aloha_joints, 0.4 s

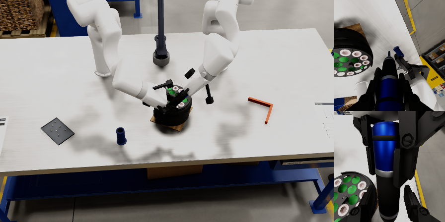R joints -6 18 29 110 60 49 -109, 560 6 232, 1 81 -58, 100 0 1, 54. L joints 10 10 9 105 38 59 51, 560 50 280, 1 -58 -81, 77 -52 38, 34. Camera 1558 -116 1337, -65 7 -75, 8 100 2
[0.166, 0.167, 0.162, 1.826, 0.661, 1.032, 0.889, 0.39, -0.098, 0.310, 0.499, 1.924, 1.051, 0.862, -1.910, 0.60]

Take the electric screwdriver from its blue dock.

[0.165, 0.166, 0.161, 1.822, 0.663, 1.037, 0.886, 0.00, -0.102, 0.304, 0.497, 1.927, 1.050, 0.868, -1.908, 0.70]
